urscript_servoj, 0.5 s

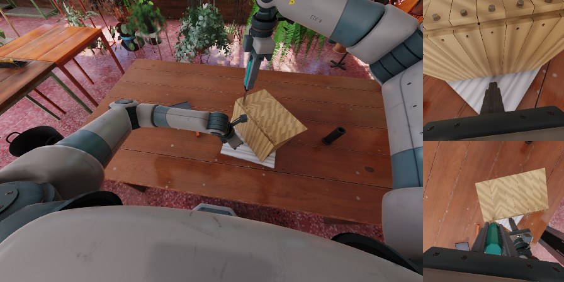R joints 94 21 -80 91 -86 102 -34, 620 -60 286, 0 -1 -100, -96 -26 0, 28. L joints 61 23 -89 118 41 -70 43, 512 -73 22, 30 -42 -86, -81 -58 0, 0. Torso joints 681. Base. Camera 122 10 632, 52 8 -85, 15 -99 0
servoj([1.6485, 0.3609, -1.3892, 1.5939, -1.4981, 1.7802, -0.5918]) # right
rq_move(200) # right
servoj([1.0653, 0.3934, -1.5489, 2.0559, 0.7161, -1.2212, 0.7510]) # left
rq_move(255) # left
set_torso([0.681])
set_base([0.000, 0.000, 0.0000])

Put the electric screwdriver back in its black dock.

servoj([1.6889, 0.3634, -1.4104, 1.5860, -1.4598, 1.7683, -0.5957]) # right
rq_move(255) # right
servoj([1.0491, 0.3892, -1.5645, 2.0325, 0.7054, -1.2116, 0.7457]) # left
set_torso([0.687])
set_base([0.000, 0.000, 0.0004])
